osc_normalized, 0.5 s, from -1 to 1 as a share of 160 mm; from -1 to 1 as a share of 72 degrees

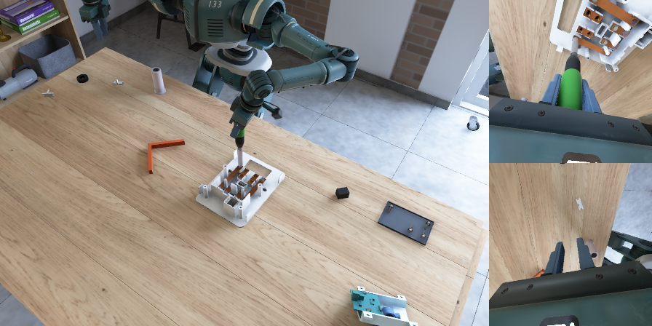R 329 -310 266, -1 1 -100, -97 -26 1, 24. L 395 345 192, 4 -33 -94, 99 15 -1, 34. Base. Camera 1104 867 1027, -55 -38 -75, -57 82 0

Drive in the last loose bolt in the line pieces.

[0.000, 0.000, 0.000, 0.000, 0.000, 0.000, 0.56, 0.011, -0.009, 0.022, 0.000, 0.000, 0.000, 1.00, 0.000, 0.000, 0.000]
